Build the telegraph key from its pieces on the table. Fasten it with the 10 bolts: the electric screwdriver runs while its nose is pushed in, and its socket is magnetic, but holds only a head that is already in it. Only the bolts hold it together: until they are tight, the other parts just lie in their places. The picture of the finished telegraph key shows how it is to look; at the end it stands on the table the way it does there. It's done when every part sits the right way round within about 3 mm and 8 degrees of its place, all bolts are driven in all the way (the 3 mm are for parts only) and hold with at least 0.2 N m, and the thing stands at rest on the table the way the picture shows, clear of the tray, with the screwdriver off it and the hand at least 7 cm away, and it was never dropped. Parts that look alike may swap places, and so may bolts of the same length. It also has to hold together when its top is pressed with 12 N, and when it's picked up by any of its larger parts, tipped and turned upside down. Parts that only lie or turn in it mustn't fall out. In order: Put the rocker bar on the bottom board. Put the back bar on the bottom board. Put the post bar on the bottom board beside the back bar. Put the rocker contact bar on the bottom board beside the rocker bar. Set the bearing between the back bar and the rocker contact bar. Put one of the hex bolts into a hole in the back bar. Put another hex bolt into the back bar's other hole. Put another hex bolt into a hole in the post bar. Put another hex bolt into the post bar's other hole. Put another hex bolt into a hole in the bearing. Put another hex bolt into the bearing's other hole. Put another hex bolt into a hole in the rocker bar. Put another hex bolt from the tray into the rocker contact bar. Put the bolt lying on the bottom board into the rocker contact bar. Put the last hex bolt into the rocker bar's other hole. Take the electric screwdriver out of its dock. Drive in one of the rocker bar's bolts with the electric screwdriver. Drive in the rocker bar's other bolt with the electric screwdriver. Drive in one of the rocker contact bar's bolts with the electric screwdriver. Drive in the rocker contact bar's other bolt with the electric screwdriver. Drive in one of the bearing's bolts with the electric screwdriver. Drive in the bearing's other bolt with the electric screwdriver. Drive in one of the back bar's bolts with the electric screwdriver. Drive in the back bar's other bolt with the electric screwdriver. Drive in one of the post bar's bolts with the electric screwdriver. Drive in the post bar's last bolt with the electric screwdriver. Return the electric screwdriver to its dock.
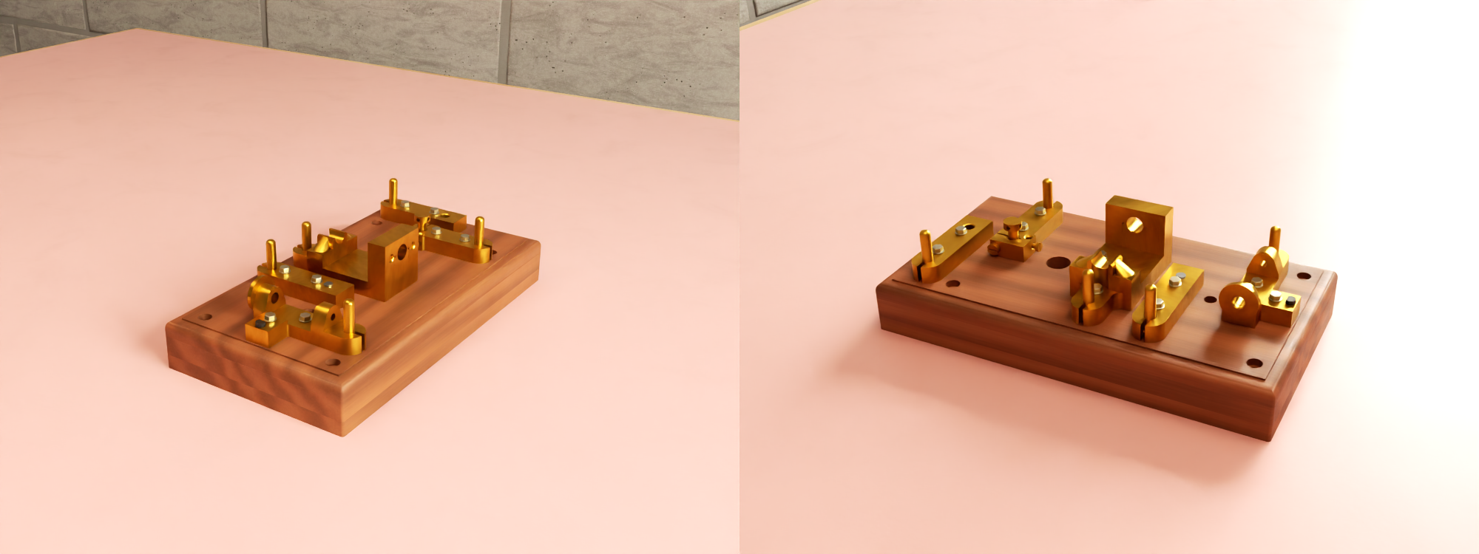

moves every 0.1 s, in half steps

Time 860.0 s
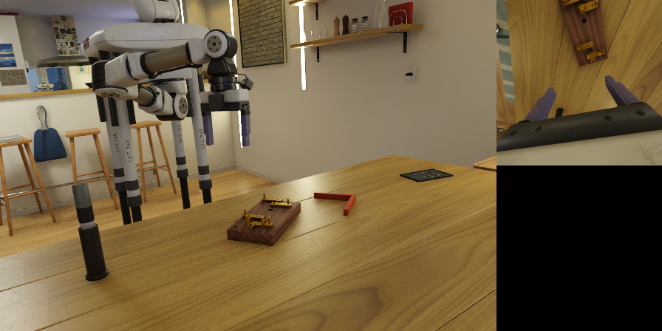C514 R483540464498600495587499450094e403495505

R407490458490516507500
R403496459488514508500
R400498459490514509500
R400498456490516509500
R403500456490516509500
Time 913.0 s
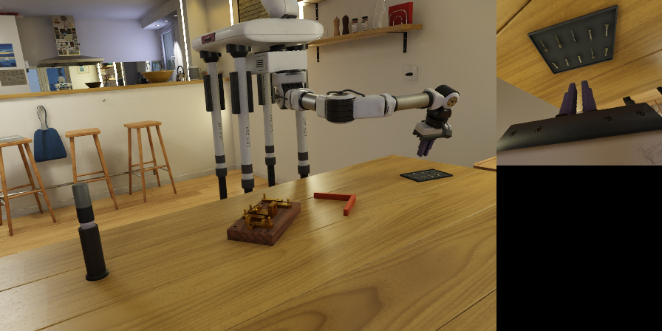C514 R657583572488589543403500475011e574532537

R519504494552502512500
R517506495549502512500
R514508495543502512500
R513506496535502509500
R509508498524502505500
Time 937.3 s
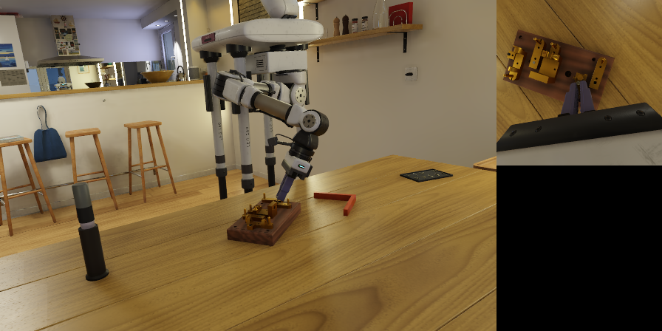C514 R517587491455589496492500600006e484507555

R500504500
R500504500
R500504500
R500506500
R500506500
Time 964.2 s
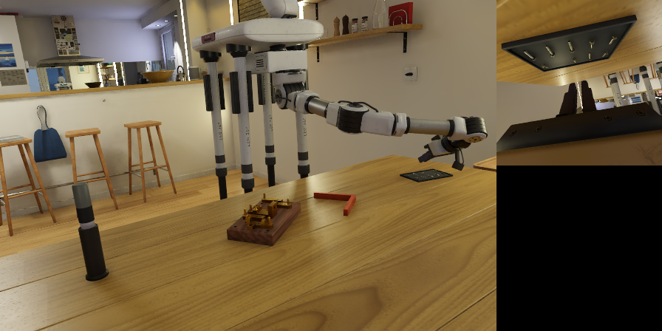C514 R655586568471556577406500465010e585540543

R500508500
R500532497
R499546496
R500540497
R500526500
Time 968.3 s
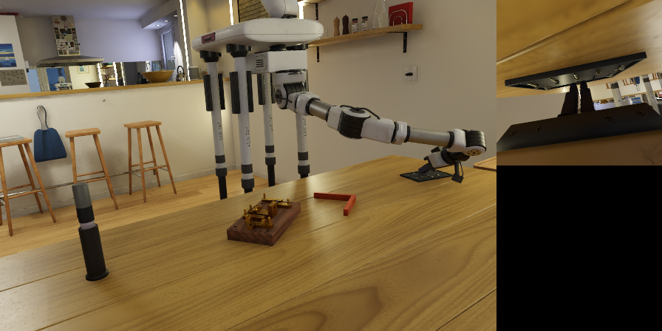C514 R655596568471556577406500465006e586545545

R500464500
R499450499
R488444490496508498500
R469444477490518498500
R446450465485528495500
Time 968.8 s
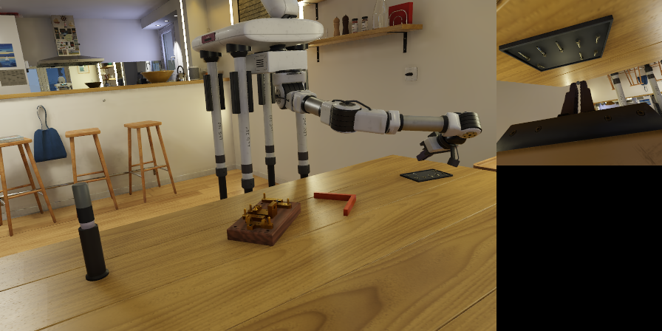C514 R650582565479561576404499474006e578538540

R431460454479536495500
R420470448476540497500
R412478448475542499500
R410482446475544499500
R412484445474544502500
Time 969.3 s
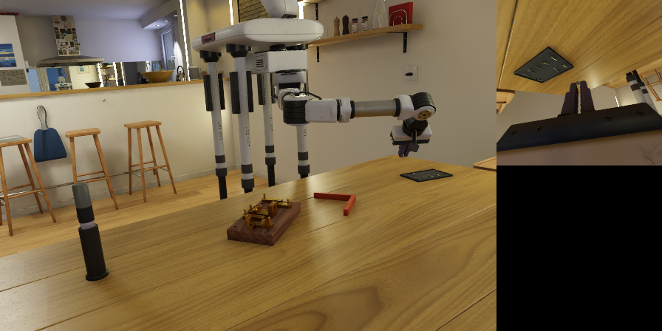C514 R630576552506577564400500509006e538529531

R410488446473544506500
R412492448473544509500e380458526
R410496446474546510500
R409502445475546512500
R408504443477544516500
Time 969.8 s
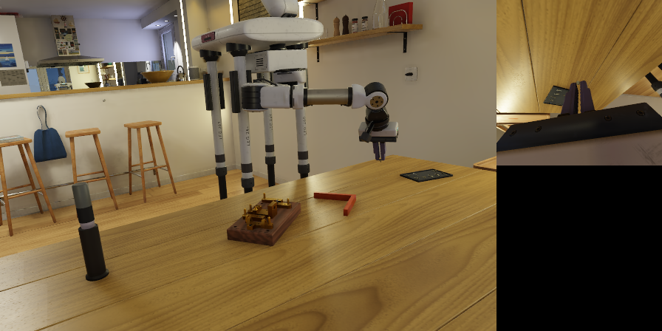C514 R603575536522592534416500554006e506517539

R411504443478544517500
R410502446478546520500
R409502448479546522500
R409498448482546522500e460454539
R410494449483546523500
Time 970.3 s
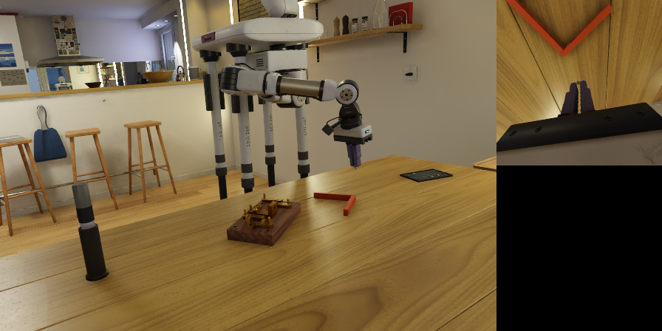C514 R578575521512599508446500584006e490503550

R412496451486546526500
R413498449487546528500
R410500446490544528500
R405500446493544528500e494496508
R405502446496546528500e496514498
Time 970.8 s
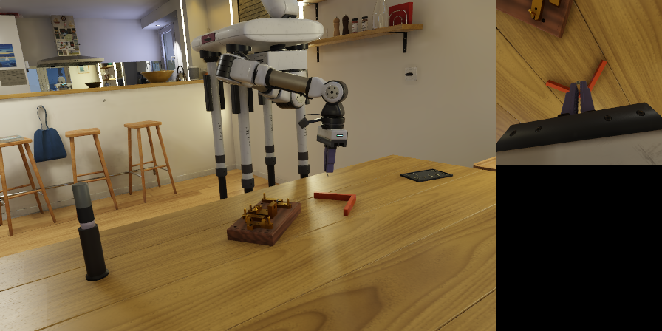C514 R554574507488599499487500599006e488494556

R409506445497546530500
R412508442500546530500
R411510443502546528500
R416514449503544527500
R424518455506540524500
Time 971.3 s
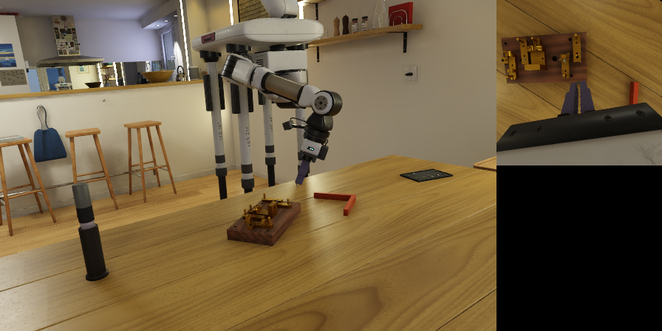C514 R530577493464593511529500596006e493495551

R441522465508530520500
R457526474505522514500
R480528483502512509500
R496524493
R501514499
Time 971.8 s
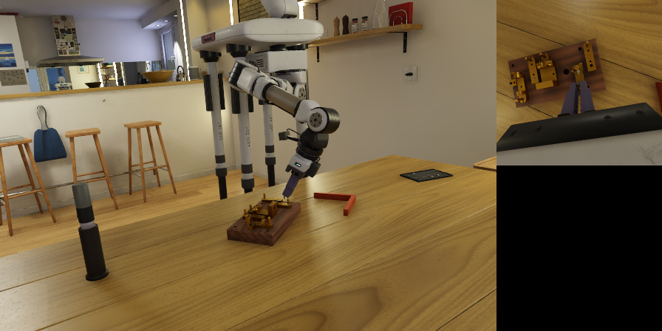C514 R522583488458588520543500590006e498501546

hold
hold
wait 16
R500502500
R501504501500502500500
R501506501
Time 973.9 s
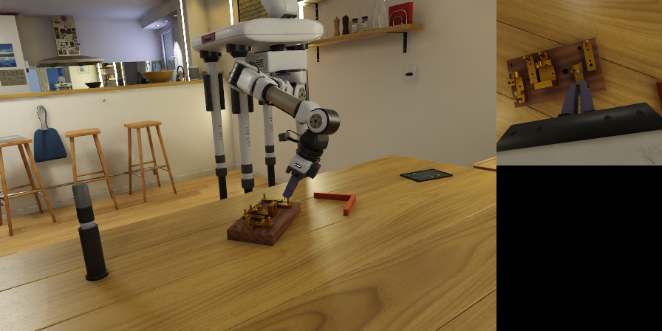C514 R522584488458589519543500590006e498501546

R500508500
R500508500
R500508500
R500508500
R500506500
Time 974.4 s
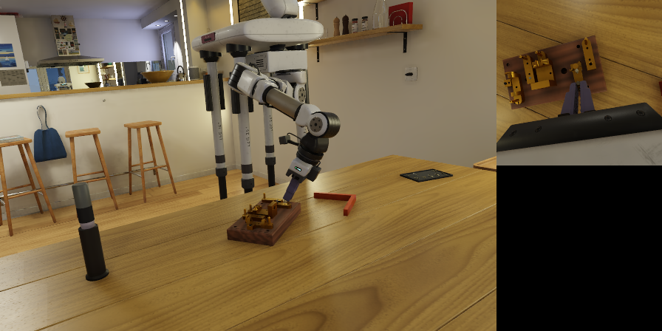C514 R522586488458589520543500590006e498502545

R500504500
R500504500
R500504500
R500504500
R500504500
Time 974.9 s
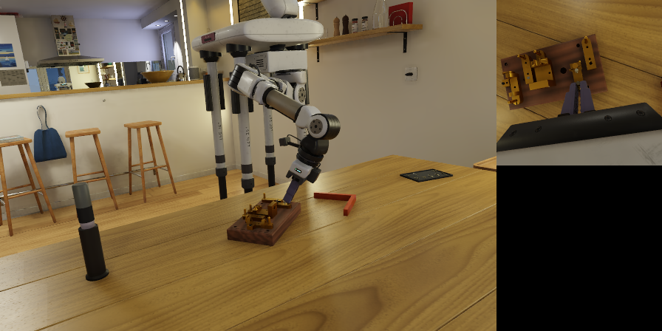C514 R522587488458589520543500590006e498503545

R500504500
R500504500
R500506500
hold
R500504500
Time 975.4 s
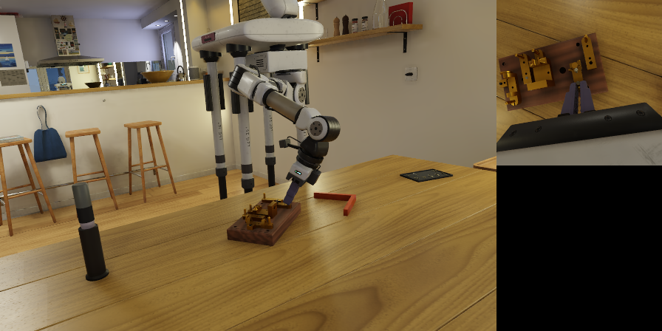C514 R522588488458589520543500590006e498504545

hold
hold
hold
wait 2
Re513478499
hold
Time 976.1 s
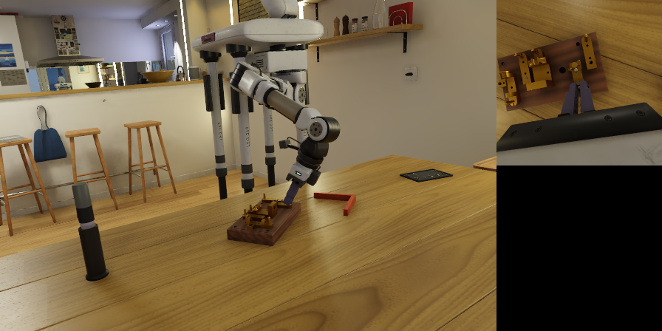C514 R522589488458589520543500590006e499502545

hold
hold
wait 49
R500500500500500500514
R500500500500500500504
R500496500
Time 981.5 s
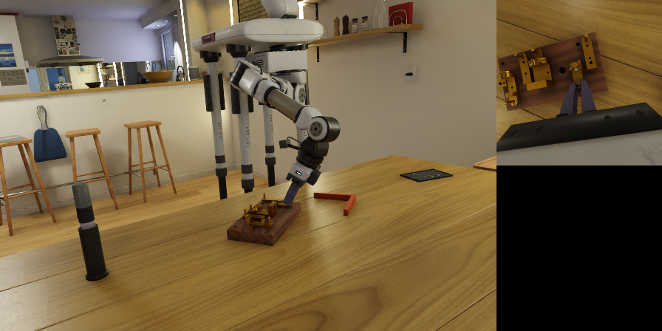C514 R522589488458589520543500590009e500501545

R500486500500500500497
R501474501500500500497
R507462505499496499500
R519458512496488493500
R541462525495478486497
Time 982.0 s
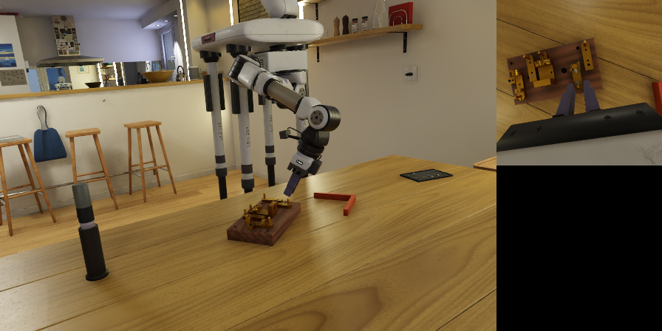C514 R524581489459590517540501592017e499496547

R561470537497468479500
R576480545497458473497e458500528
R581484548497454470497e453518526
R583488552500454470500
R584490556503454470500
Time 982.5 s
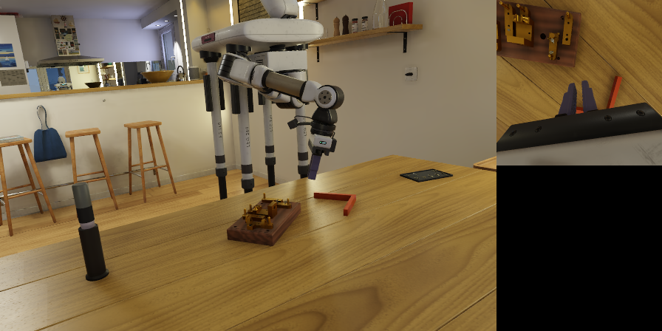C514 R544575501479598502502498600012e489494555

R582492558504454469500
R581494556509454468500
R584496556511454471500e489540494
R588500555514454471503
R588500555517454474500
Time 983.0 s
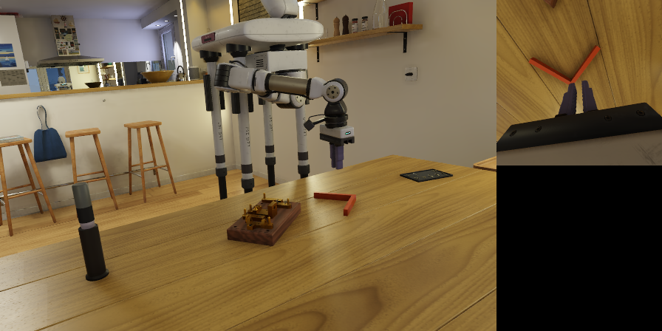C514 R564574515502600505463496593012e485501555

R587498556518454475500e524530473
R585498558519454477500
R585500555522454477497
R588500552525454480500
R587502551525454483500
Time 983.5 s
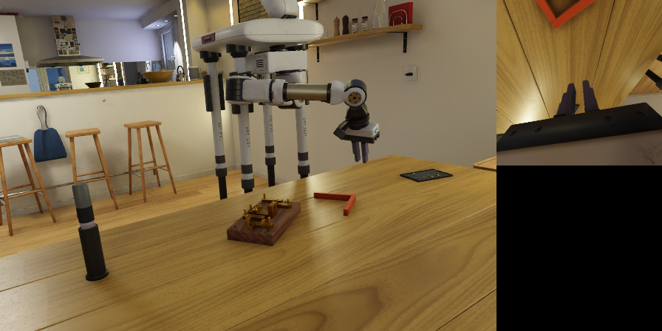C514 R590573531518593531423494564015e496512545

R585502552526454484500
R585504555529456487500
R587504556529456490500
R587506556529456493500
R585508555529456496500
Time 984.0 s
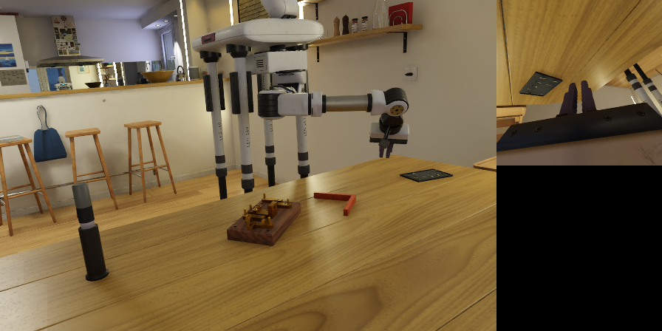C514 R614574546508580560403491524010e522524533

R585510555528458498500
R585512555530458500500e639546495
R581516553527460503500
R570520550524464505500
R553526541520472504500
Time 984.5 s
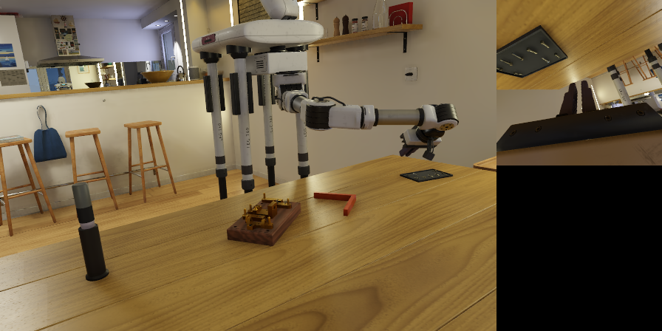C514 R636578561480561577402489483010e559535533

R533534524513482502500
R517538509504490502500e540510515
R508532503
R503520500500500500500
hold
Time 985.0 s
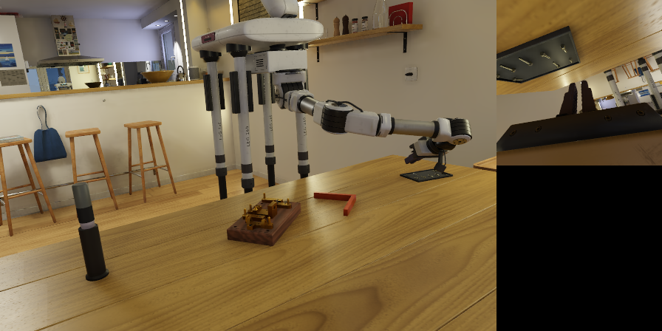C514 R641586564471556578404489473010e570539537

R499502499
R500500500
hold
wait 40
R500502500
R501520499
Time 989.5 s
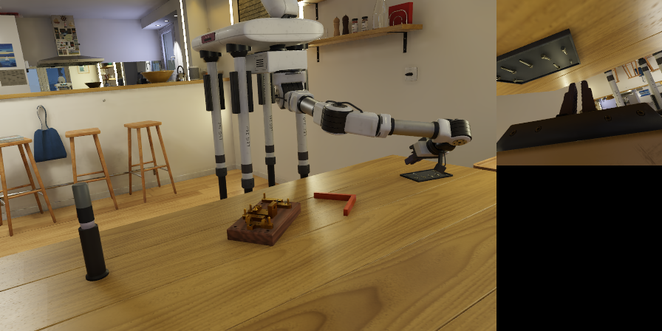C514 R641586564472556578404489473010e570539537

R503540497501498499500
R501542499
R500532500
R500520500
R500514500
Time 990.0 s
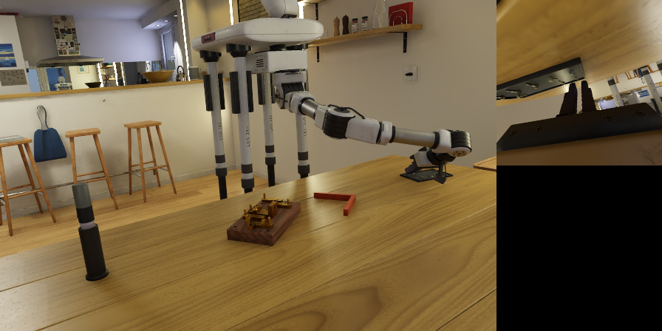C514 R641595564471555578404490472010e572543538

R500510500
R500506500
hold
R500502500500500500497
hold
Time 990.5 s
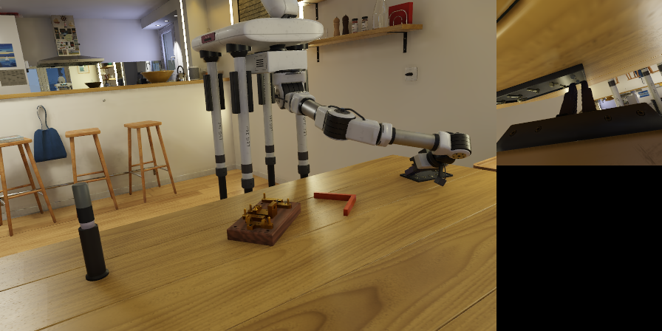C514 R641597564471556578405490472010e572544539

hold
hold
hold
hold
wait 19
R500490500
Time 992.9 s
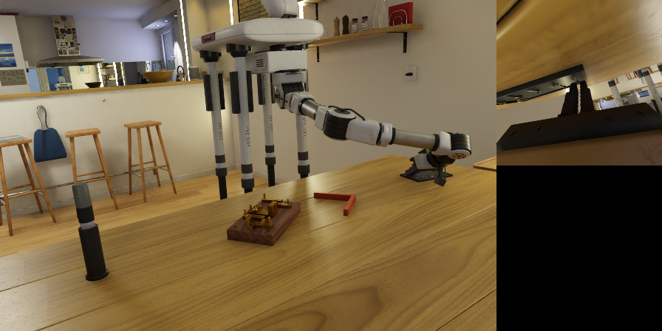C514 R641597564471556578405490472006e572544539

R500478500
R500464500499500499500e492474491
R494452500499502499500
R476446492493508498500
R456448481487514495500
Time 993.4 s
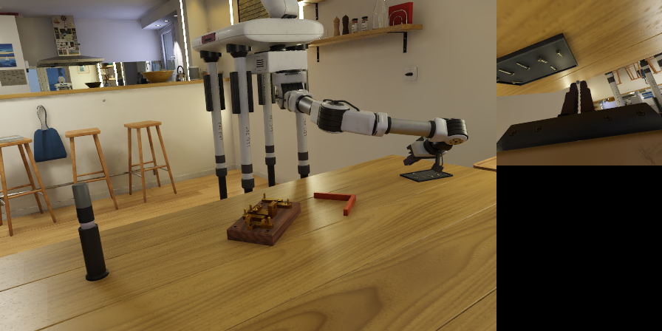C514 R637585562475559577403490476006e567537535

R435456470482518495500
R420464462476522495500
R413472458473526495500
R410480458472528496500
R410488455472528499500
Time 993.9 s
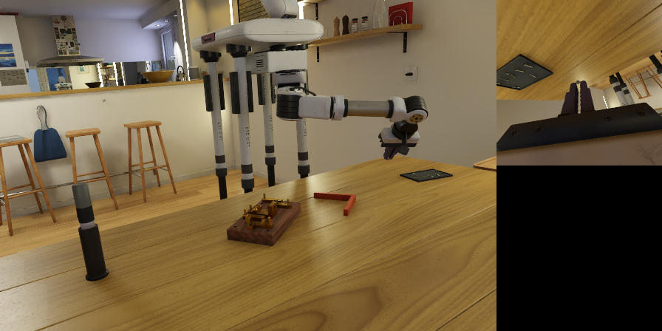C514 R615577552495577563400492501006e533525531

R410494455473528500500
R409496456472528502500
R406496459470528503500e389462542
R404496457470528506500
R407500455471528507500
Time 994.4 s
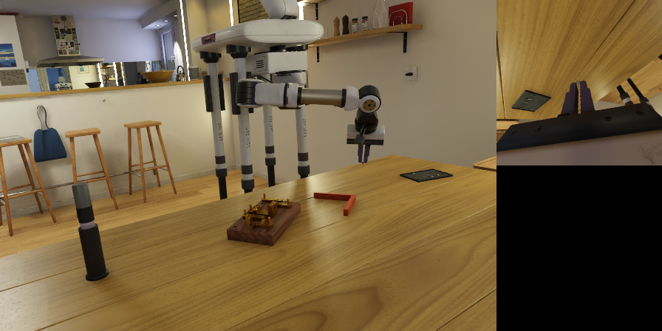C514 R590576540507592539405494530006e502513541

R409500456471530510500
R409502456471530510500
R409500453473528511500e435464556
R409498453474530513500
R407496452474530516500
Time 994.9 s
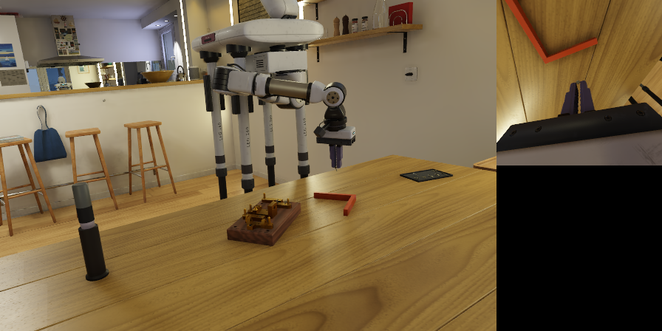C514 R565576528504599513418496557006e483502557

R404498454474530519500
R404500454475530520500
R404504457476530519500e476474538
R404504457478530520500e476492533
R404506457479530522500e478512523
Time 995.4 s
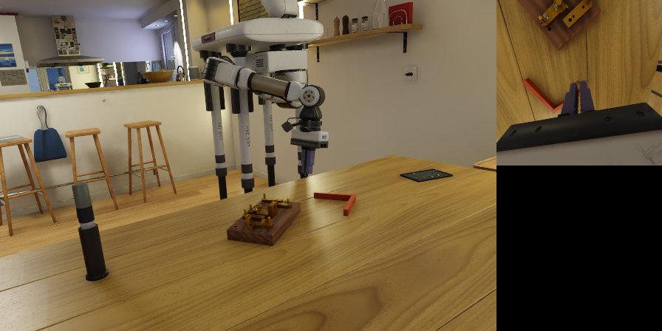C514 R539577516486599491438498578006e475495568

R407508457482530525500
R411510459482530525500
R414512462483530526500
R417514465486528523500
R433518471489520518500
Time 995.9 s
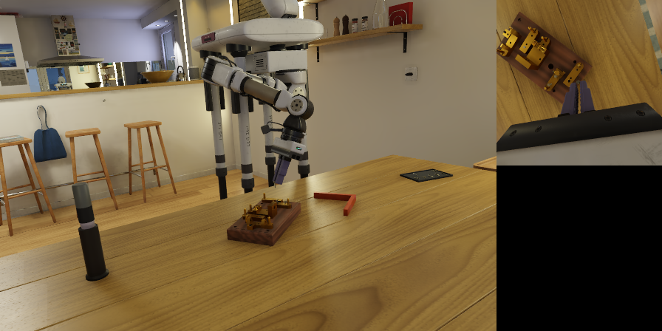C514 R517580506464592485460500592006e474494570

R456522478494514514500
R479524486497508508500
R495522494
R500514500
hold
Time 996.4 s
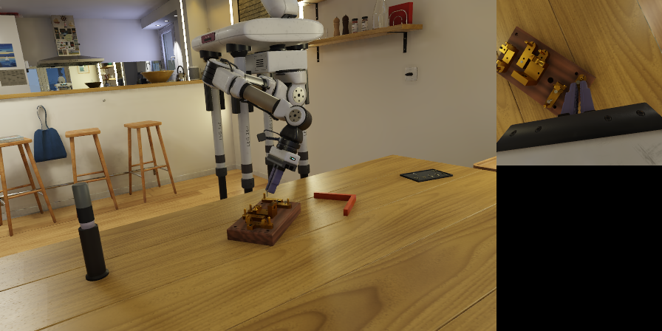C514 R511585503457589484466500594006e475496568

hold
hold
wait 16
R500504500
R499506499499502501500
R499506499
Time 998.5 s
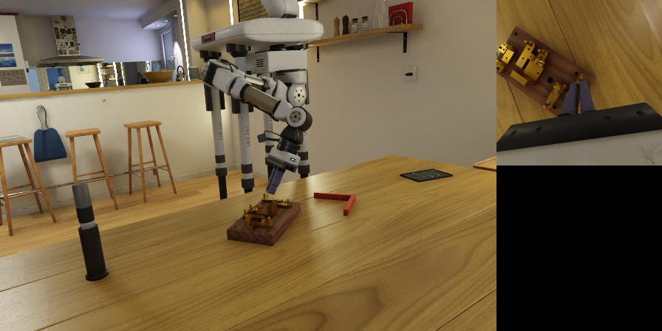C514 R511586503457589484467501594006e475497567

R500506500
R501506501
R500504500
R500504500
hold
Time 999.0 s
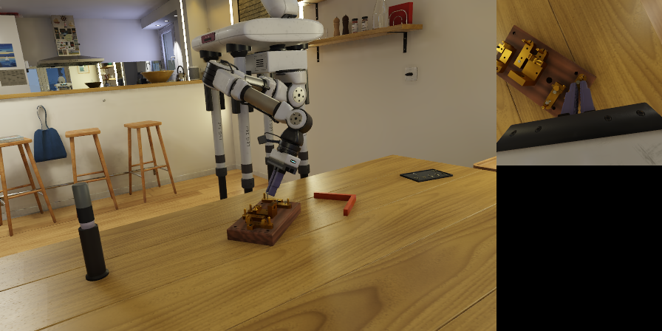C514 R511587503456589484467501594006e475498567

R500504500
R500504500
R500504500
R500506500
hold
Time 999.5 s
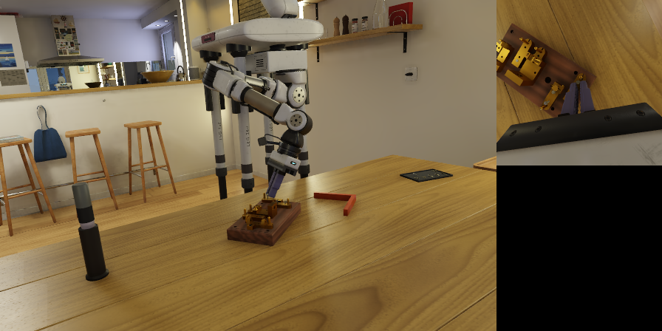C514 R511588503456589484467500594006e475498566

R500502500
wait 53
R500500500500500500504
hold
hold
R500490500
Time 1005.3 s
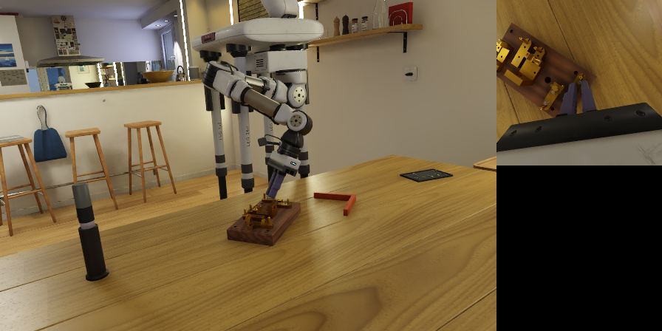C514 R511588503457589484467500594010e475498566

R501478501501500499500
R508466503501498499500
R519460509502494496500
R543462520502488490500
R564470531505482485500e494494511
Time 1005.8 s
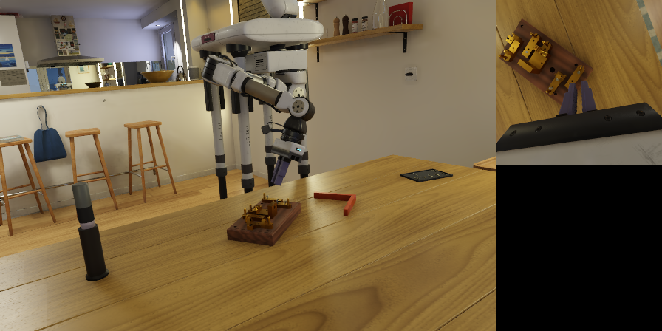C514 R516580505461590483462501593010e475493569

R580480538508478482500
R589486538509474481500
R592490535509472481500
R589492535511472482500
R587494537512472481500
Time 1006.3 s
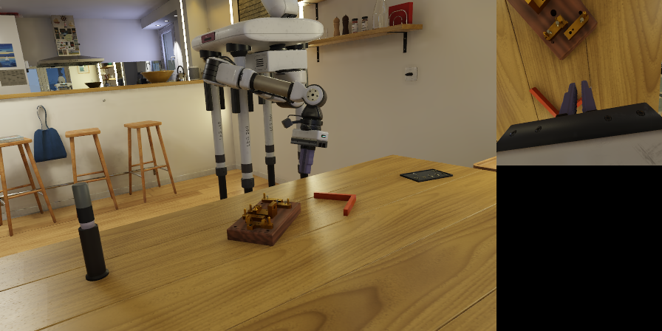C514 R541576516483597485439502579010e475495568

R587494537512474481500
R590496540514474482500
R591498544515472484500
R593498543515472484500
R592496538516472485500
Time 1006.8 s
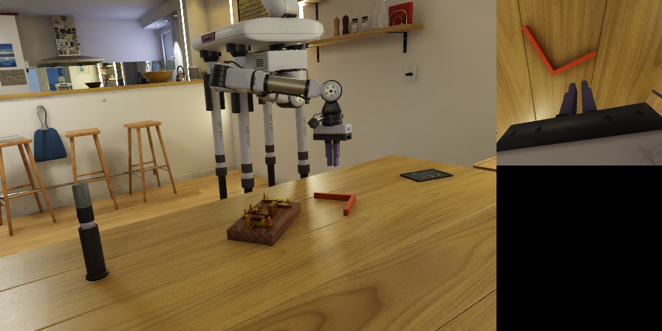C514 R566575527501600496421504562010e480500560

R592498535519472485500
R592500535519472485500e546538453
R590500540518472487500
R589496544519472488500
R587496539519472488500
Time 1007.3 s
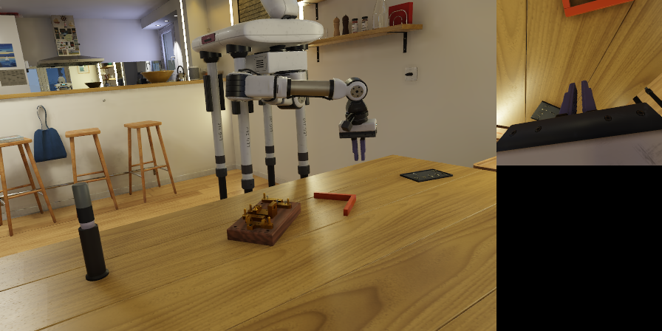C514 R591574538511598515408505539010e494508547

R587500537520472490500
R590504537519472491500
R593506540520472492500
R596502540522472494500e595542462
R594500538522472494500
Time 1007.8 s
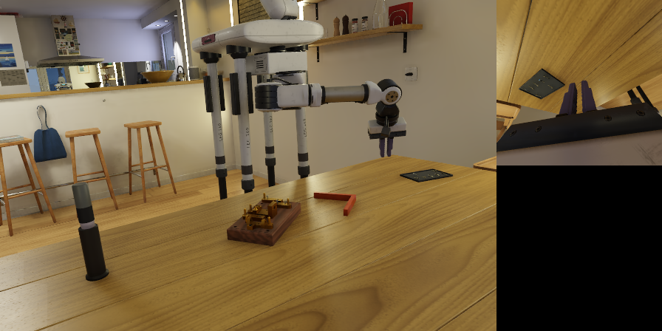C514 R616574548511592537401506514010e517517535

R593500540522472494500
R590500542521472497500
R590504542520472498500
R589506541520472498500
R587508539521472500500
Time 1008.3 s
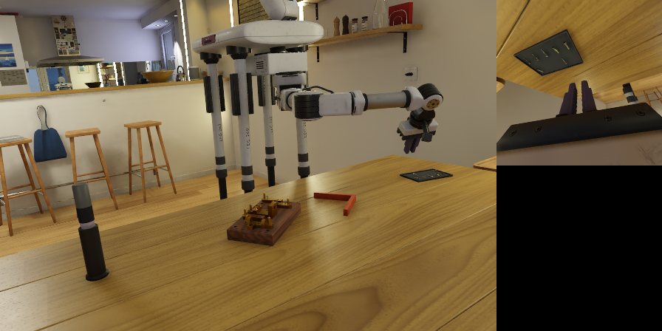C514 R641575559500583556401508489010e547526531

R589512538521474500500
R589516538520474501500
R586516535520474504500
R579514533517474504500
R568516530515478502500
